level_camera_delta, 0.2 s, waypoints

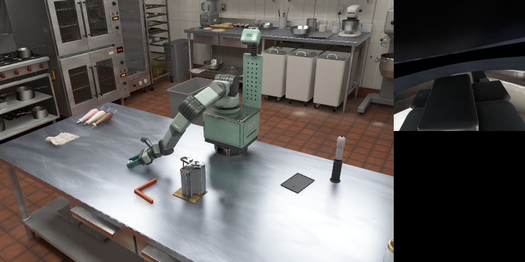R -398 927 1580, -90 43 4, -4 0 -100, 48. Camera 947, -2 43 90, 100 4 0

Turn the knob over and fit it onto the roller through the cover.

R501504499500500500499
